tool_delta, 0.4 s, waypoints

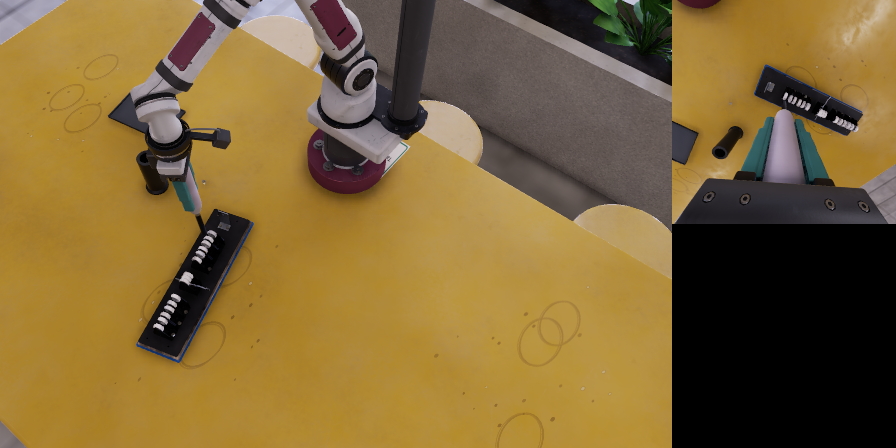R -255 933 624, 1 100 0, -3 0 -100, 29. Camera 1875, 0 85 52, 100 0 0

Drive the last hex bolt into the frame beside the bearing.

R475437477500499501471
